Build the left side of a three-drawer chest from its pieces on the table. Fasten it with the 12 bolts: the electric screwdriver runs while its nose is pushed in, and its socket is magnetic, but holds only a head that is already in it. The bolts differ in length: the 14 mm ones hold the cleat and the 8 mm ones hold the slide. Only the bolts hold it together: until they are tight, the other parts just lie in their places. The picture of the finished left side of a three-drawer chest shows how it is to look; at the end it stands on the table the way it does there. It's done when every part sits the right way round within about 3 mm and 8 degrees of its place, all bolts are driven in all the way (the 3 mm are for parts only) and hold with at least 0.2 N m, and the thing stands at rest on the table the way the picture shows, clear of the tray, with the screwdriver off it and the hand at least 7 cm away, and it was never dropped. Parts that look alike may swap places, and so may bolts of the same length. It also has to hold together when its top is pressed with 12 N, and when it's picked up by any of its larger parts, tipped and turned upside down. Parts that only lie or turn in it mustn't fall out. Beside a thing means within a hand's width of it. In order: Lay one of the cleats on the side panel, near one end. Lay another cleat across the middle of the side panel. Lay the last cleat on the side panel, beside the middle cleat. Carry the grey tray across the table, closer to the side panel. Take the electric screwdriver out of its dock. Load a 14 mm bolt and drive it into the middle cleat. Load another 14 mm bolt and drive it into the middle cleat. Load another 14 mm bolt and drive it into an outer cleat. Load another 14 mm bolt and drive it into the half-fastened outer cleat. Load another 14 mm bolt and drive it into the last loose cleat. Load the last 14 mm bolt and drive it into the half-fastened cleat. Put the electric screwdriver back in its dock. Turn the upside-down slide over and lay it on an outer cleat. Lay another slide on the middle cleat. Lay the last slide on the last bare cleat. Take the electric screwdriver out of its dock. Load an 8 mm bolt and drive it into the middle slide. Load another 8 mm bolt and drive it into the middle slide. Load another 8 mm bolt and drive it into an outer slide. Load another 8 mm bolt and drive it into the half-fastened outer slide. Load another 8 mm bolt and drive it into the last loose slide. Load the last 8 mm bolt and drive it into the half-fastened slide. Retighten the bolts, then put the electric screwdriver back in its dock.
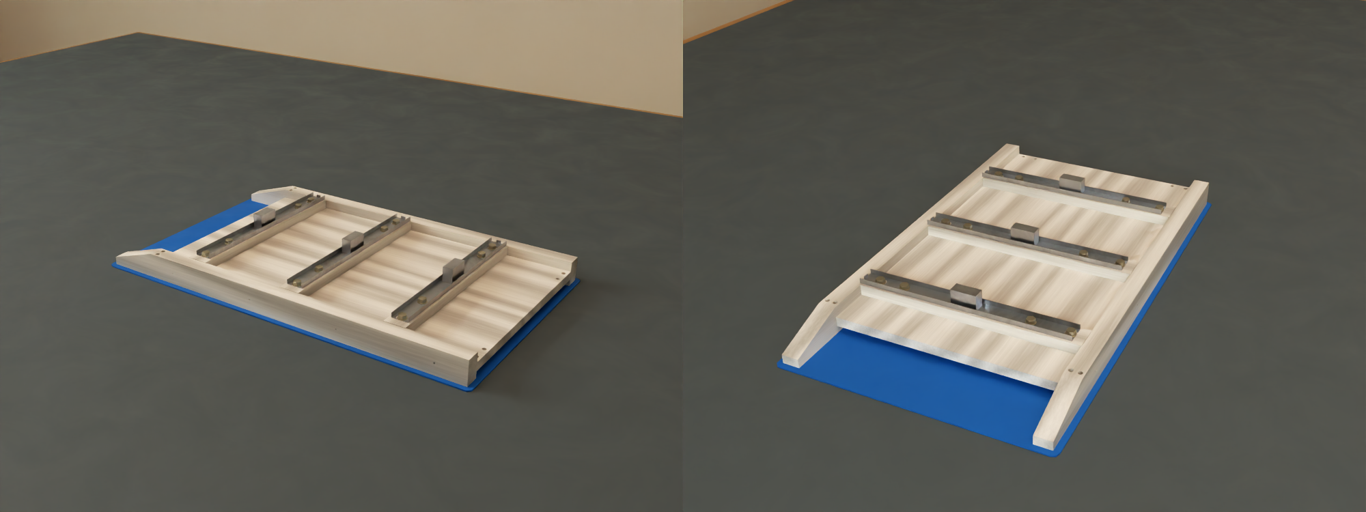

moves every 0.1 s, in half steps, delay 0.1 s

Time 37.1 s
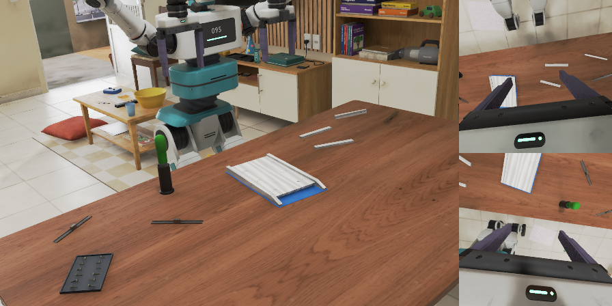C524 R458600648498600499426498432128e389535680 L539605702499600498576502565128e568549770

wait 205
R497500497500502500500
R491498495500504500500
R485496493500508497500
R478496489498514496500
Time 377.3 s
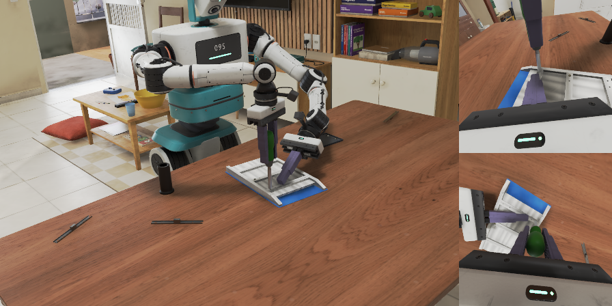C524 R522656587498600499442498419034e446591597 L528677593448548429420501560000e572634713

R500508500
hold
hold
R499508502
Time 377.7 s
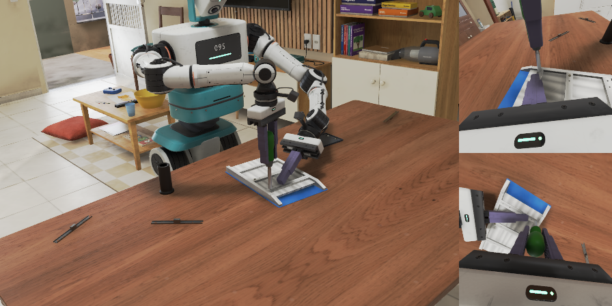C524 R522657587498600499442498419034e446591597 L528677593448548429420501560000e572634713

R499510502
hold
hold
hold
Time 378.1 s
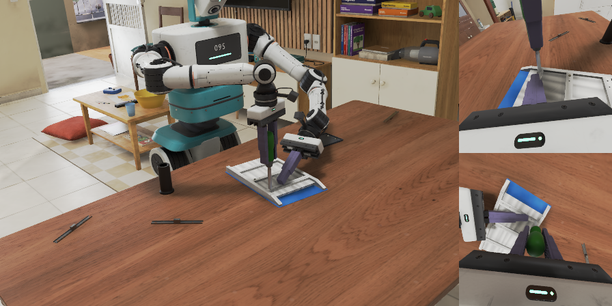C524 R522657587498600499442498419034e446591597 L528677593448548429420501560000e572634713

hold
hold
hold
hold
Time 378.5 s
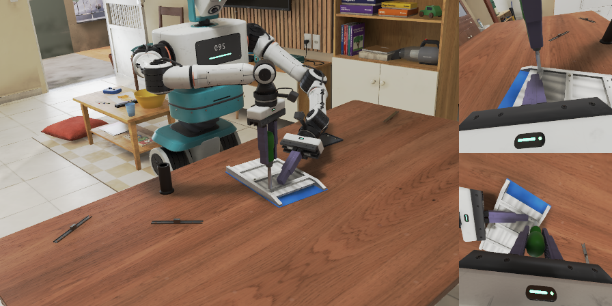C524 R522657587498600499442498419034e446591597 L528677593448548429420501560000e572634713

hold
hold
hold
hold
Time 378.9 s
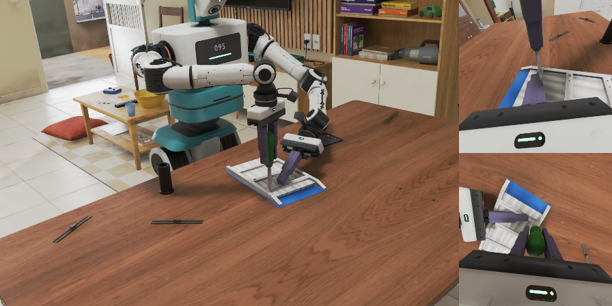C524 R522657587498600499442498419034e446591597 L528677593448548429420501560000e572634713

hold
hold
hold
hold
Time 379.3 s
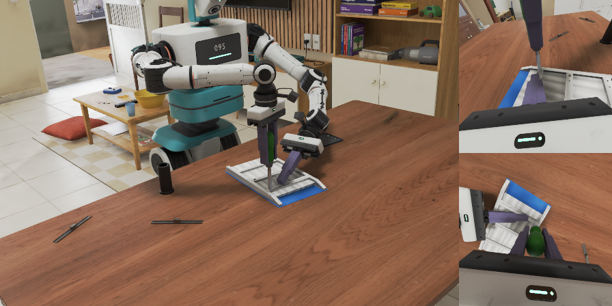C524 R522657587498600499442498419034e446591597 L528677593448548429420501560000e572634713

hold
hold
hold
hold
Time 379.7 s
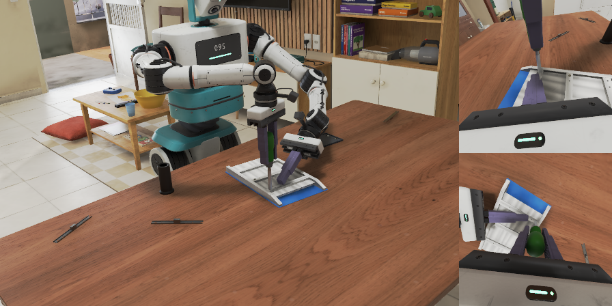C524 R522657587498600499442498419034e446591597 L528677593448548429420501560000e572634713

hold
R500508500
hold
hold
hold
